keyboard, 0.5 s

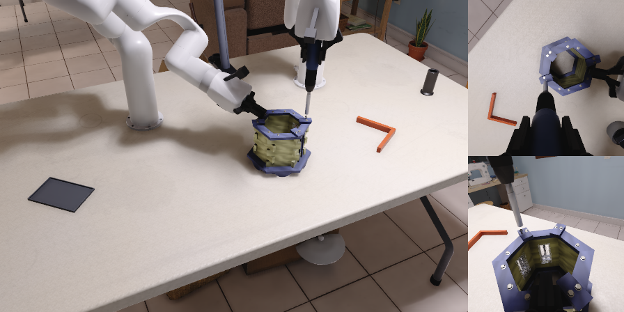R 67 656 1053, 83 35 -42, -49 11 -87, 0. L 203 468 1027, 0 100 0, -95 0 32, 34. Camera 1572, 0 62 79, 100 0 0

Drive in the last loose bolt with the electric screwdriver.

L> f3 w1 x34
